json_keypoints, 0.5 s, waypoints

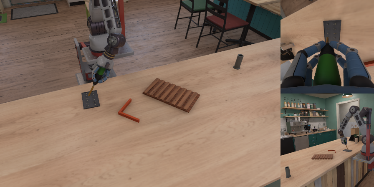R 716 -128 150, -2 -52 -85, 11 85 -52, 9, tips 20 -11 146, 18 14 146, -18 14 145, -18 -12 146. Base. Camera 1757 -284 928, -70 28 -66, 38 93 0
{"arm": {"points": [718.5, -66.1, 252.4, 714.7, -140.7, 157.3, 718.0, -115.9, 142.3], "thumb": [19.9, -11.5, 145.6], "index": [18.4, 13.7, 146.0], "middle": [-18.4, 13.6, 145.3], "ring": [-18.4, -12.4, 145.9]}, "base": [0.0, 0.0, 0.000]}

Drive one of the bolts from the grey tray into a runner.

{"arm": {"points": [720.8, -18.8, 215.5, 723.2, -106.9, 133.4, 714.0, -93.7, 121.5], "thumb": [18.5, 2.7, 138.8], "index": [18.4, -10.0, 135.3], "middle": [-18.4, -6.3, 135.5], "ring": [-18.4, 9.5, 135.1]}, "base": [0.0, 0.5, 0.000]}
